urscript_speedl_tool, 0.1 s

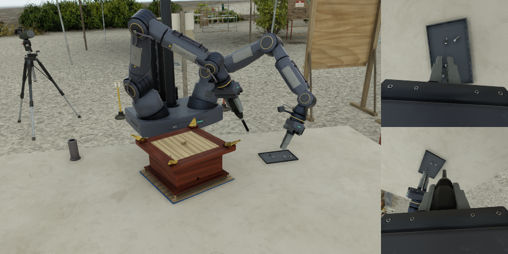R 177 420 1240, 43 88 18, -67 19 71, 31. L 388 606 1256, -43 88 -18, 0 20 98, 8. Base. Camera 659, -1 37 93, 100 3 0

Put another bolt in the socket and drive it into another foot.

speedl(in_tool([0.033, 0.120, -0.147, -0.14, 0.37, -0.01]), a=5) # right
rq_move(205) # right
speedl(in_tool([-0.024, -0.009, 0.009, -0.37, -0.46, 1.19]), a=5) # left
rq_move(235) # left
set_base([0.000, 0.000, 0.00])
